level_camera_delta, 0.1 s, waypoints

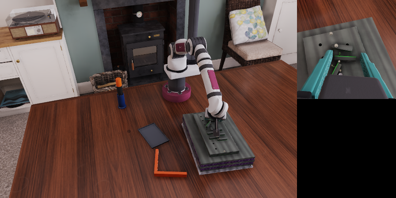R 261 740 840, 15 77 63, 97 -1 -23, 53. Camera 1604, -3 59 81, 100 5 0

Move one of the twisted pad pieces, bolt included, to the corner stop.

R500504500499500500500
